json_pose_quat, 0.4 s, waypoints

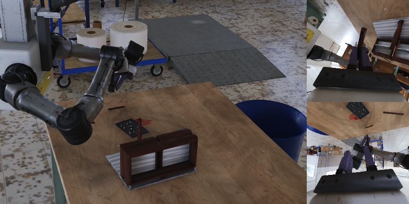R 429 -85 367, 9 65 -75, -98 -6 -17, 33. L 399 38 265, -37 -62 -70, 93 -20 -31, 9. Base. Camera 676 -1844 1174, -5 88 -46, 100 7 2
{"right": {"position": [0.429, -0.085, 0.367], "rotation": [0.293, -0.701, 0.620, 0.195], "gripper": 0.033}, "left": {"position": [0.399, 0.038, 0.265], "rotation": [0.112, 0.681, 0.620, -0.373], "gripper": 0.009}, "base": [0.000, 0.000, 0.000]}

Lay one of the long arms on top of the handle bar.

{"right": {"position": [0.406, -0.069, 0.366], "rotation": [0.318, -0.764, 0.521, 0.211]}, "left": {"position": [0.405, 0.043, 0.282], "rotation": [0.135, 0.694, 0.588, -0.393], "gripper": 0.000}}
